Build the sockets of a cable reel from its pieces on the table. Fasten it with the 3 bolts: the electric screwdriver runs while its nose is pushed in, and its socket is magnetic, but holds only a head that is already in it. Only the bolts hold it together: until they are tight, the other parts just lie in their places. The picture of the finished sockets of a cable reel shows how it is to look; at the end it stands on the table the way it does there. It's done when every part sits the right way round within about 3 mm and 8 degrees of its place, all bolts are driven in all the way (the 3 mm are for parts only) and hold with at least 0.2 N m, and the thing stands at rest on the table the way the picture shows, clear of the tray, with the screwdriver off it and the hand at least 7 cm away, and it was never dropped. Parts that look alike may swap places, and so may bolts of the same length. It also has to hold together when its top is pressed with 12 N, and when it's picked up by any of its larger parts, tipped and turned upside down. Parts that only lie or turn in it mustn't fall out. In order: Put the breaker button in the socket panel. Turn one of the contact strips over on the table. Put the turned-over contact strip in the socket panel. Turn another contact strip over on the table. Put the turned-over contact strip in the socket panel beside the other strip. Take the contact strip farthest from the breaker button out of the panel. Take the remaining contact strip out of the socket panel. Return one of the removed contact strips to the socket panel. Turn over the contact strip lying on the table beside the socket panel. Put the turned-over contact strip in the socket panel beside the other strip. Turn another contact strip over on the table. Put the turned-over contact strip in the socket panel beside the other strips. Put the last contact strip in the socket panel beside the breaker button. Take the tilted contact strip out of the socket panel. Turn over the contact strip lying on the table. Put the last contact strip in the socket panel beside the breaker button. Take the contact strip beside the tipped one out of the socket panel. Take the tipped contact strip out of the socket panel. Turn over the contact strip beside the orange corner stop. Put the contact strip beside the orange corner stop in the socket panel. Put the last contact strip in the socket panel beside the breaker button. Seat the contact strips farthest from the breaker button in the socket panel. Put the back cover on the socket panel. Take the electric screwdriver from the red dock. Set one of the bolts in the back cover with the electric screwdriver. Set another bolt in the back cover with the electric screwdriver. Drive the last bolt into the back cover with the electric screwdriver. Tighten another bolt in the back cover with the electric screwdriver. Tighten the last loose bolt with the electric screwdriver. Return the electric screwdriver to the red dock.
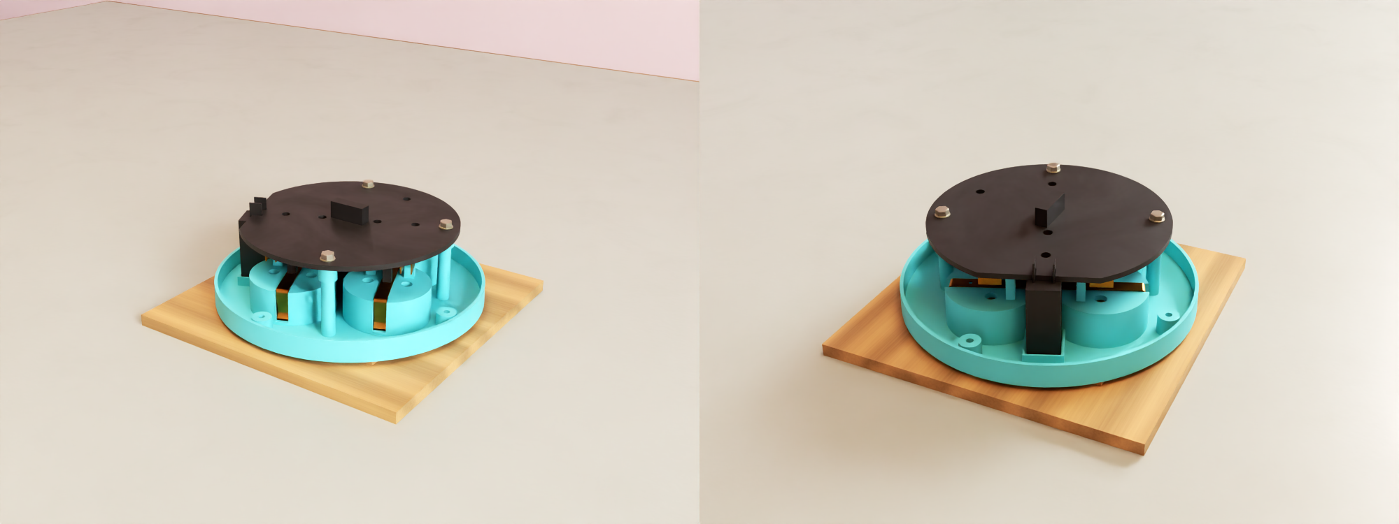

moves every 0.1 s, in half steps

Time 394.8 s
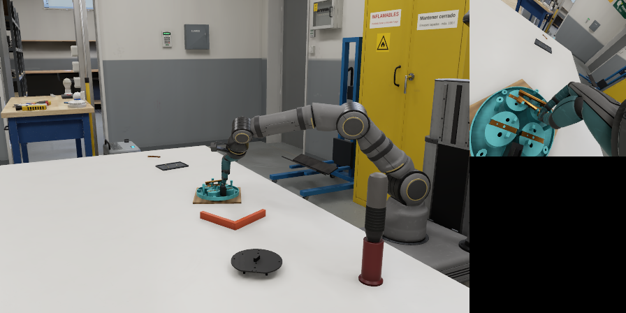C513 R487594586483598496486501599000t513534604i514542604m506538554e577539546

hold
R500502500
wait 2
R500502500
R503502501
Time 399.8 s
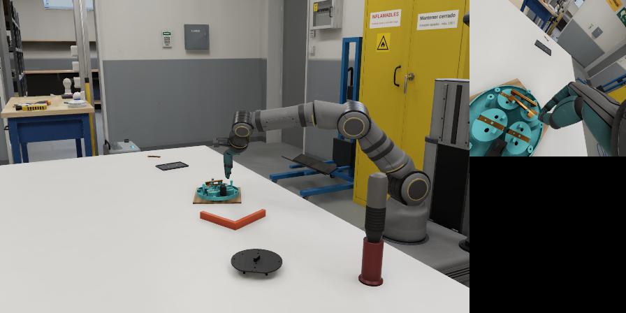C513 R490589588493600499480500598000t513534604i514542604m506538554e578539545

R500480504505486481500
R499488503
hold
hold
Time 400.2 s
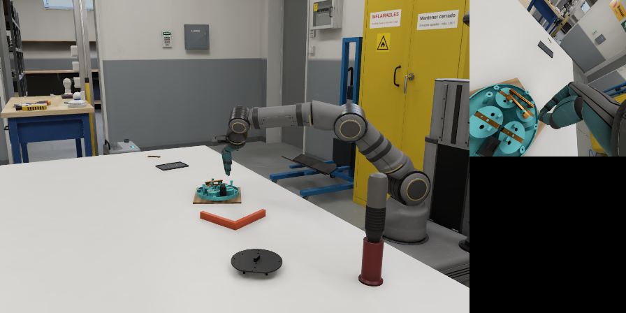C513 R490587588499600500475500597000t513534604i514542604m506538554e576541546

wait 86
R499500498500502500500
R497506497499506507500
R493512494495512515500
R490520491492516523500
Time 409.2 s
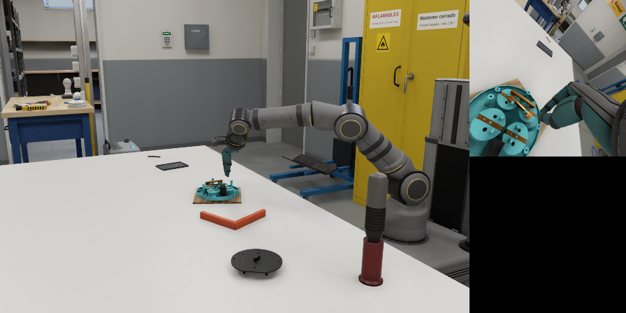C513 R489588588494600499479500598000t513534604i514542604m506538554e576540546

R488524487493518525500
R489526489493514520500
R493524492496508512500
R497520499499504507500
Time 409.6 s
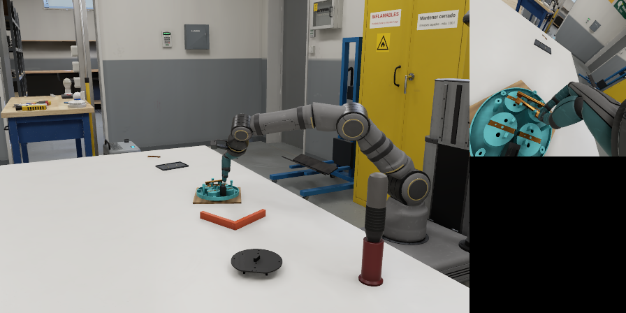C513 R487593586484599496486502599000t513534604i514542604m506538554e577540545

R500516500
R500510500
hold
hold
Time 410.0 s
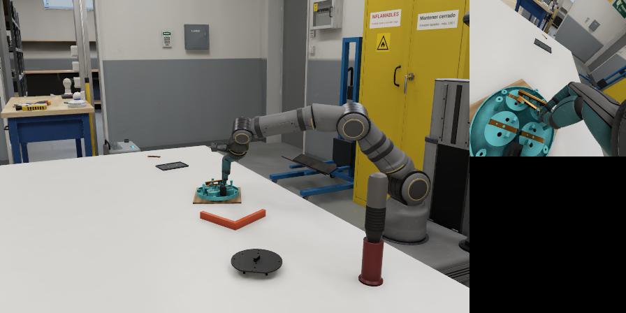C513 R487594586483598496487501599000t513534604i514542604m506538554e577540544

hold
hold
hold
hold
hold
hold
hold
R500502500
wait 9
